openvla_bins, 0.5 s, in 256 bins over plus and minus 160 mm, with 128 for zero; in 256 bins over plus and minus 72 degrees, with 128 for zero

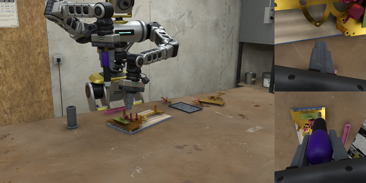R -120 -108 1140, 4 96 29, -82 -14 55, 34. L -37 68 1300, -14 98 10, -87 -7 -49, 0. Base. Camera 450, -1 -97 -25

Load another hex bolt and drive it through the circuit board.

128 128 128 128 128 128 0 128 128 128 128 128 128 0 128 128 128
